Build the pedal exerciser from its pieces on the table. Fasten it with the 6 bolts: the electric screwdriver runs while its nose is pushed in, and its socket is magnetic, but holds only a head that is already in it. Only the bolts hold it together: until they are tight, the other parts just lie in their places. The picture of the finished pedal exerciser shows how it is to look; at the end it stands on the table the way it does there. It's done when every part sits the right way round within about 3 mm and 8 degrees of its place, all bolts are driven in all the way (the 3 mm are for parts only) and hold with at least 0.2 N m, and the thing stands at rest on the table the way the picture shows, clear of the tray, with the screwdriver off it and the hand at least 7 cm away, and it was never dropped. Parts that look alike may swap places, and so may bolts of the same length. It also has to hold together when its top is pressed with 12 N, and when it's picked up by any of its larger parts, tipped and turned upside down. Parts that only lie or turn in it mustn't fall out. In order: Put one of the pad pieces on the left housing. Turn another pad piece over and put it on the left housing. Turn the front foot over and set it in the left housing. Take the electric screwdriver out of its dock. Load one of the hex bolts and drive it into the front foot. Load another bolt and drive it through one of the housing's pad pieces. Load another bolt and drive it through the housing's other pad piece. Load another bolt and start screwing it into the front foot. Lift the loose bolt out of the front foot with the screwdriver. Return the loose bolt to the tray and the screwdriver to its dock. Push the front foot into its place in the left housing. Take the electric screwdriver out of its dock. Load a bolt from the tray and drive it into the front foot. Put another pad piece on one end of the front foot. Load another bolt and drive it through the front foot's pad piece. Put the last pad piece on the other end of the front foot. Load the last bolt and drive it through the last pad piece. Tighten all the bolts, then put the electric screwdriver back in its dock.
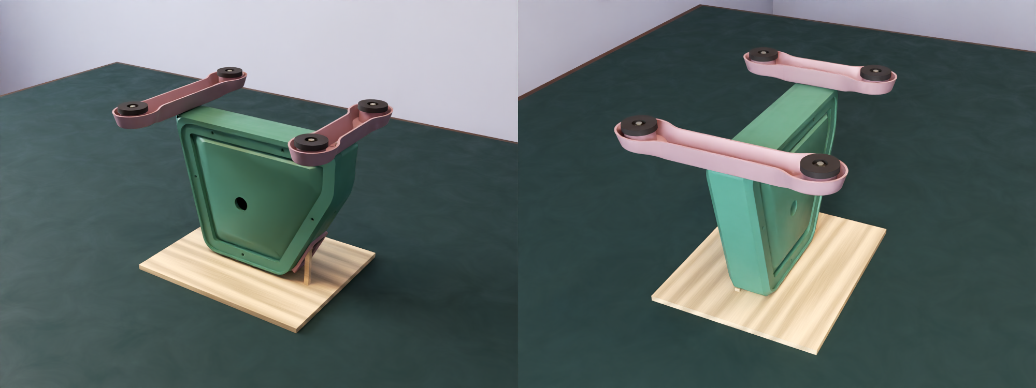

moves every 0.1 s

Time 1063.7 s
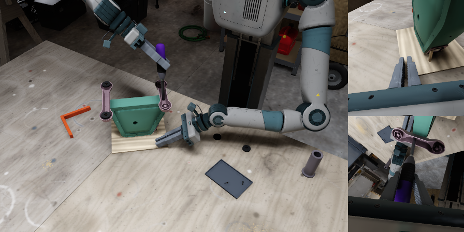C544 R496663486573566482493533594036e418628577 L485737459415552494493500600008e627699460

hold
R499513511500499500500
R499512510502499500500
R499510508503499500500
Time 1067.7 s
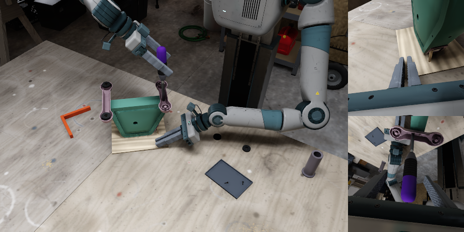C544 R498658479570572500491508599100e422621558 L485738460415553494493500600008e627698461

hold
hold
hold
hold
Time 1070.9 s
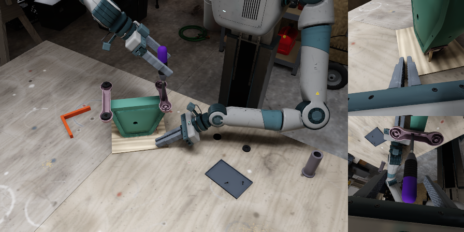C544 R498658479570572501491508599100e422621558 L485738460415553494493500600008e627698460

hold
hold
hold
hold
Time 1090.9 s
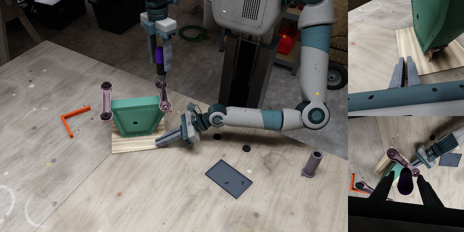C544 R491659480504600492567492426062e431584547 L485738460415553494493500600008e626698460

R499501499500500500460
R499501499500500500460
R499501500500500500490
R499501500501500500490
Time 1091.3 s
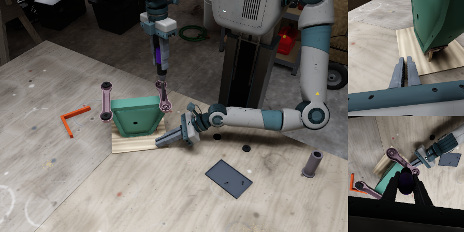C544 R491660480504600492567491426033e431584547 L485738460415553494493500600008e626698460

R499501500501500500490
hold
hold
hold
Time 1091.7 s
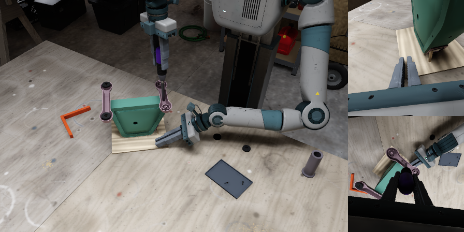C544 R491660480504600491567491426033e431584548 L485738460415553494493500600008e626698460

hold
hold
hold
hold
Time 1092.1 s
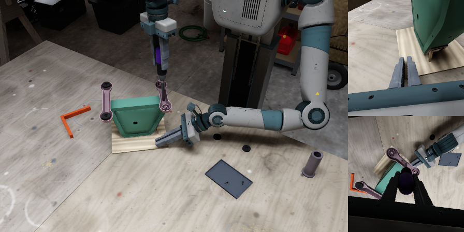C544 R491660480503600491567491426033e431584548 L485738460415553494493500600008e626698460

hold
hold
hold
hold
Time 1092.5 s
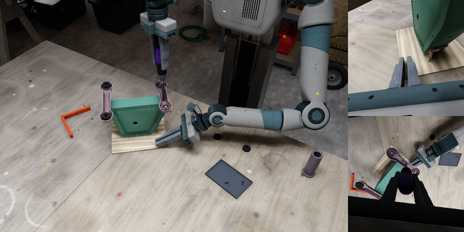C544 R491660480503600491567491426033e431584548 L485738460415553494493500600008e627698460

hold
hold
R499501501
R498500503500500499500
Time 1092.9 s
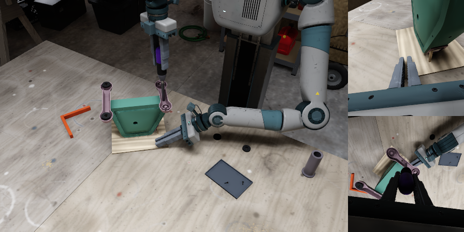C544 R491660480503600491567491426033e431584548 L485738460415553494493500600008e627698460

R498500504499500498500
R498502505
R498501504500500498500
hold
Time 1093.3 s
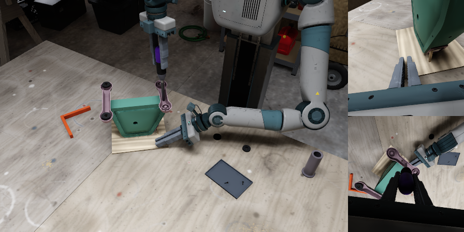C544 R490660481505599489566488426033e430585550 L485738460415553494493500600008e627698460

hold
hold
hold
hold
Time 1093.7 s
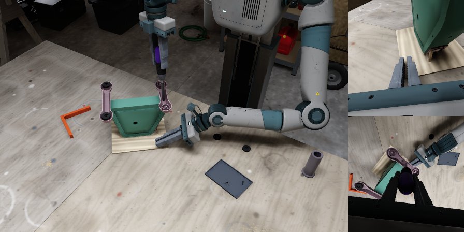C544 R490660481505599489566488426033e430585550 L485738460415553494493500600008e627698460

hold
hold
hold
hold
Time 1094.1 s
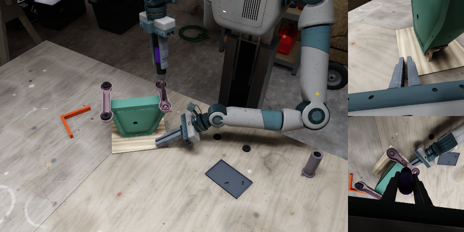C544 R490660481505599489566488426033e429585550 L485738460415553494493500600008e627698460

hold
hold
R498500502501500498500
R497500504500500498500
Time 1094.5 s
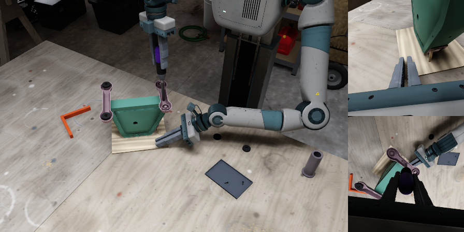C544 R490660481505599489566488426033e429585551 L485738460415553494493500600008e627698460

R497501505499500498500
R497501507498500498500
R497501506
hold
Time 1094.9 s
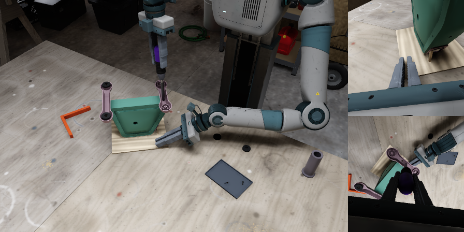C544 R490660482506599486566486426033e428586553 L485738460415553494493500600008e627698460

hold
R498502503
R498501503
hold
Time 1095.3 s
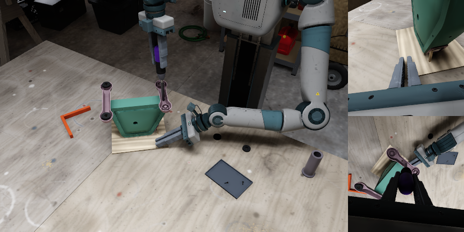C544 R490660482506599486566486426033e428586553 L485738460415553494493500600008e627698460

hold
hold
hold
hold
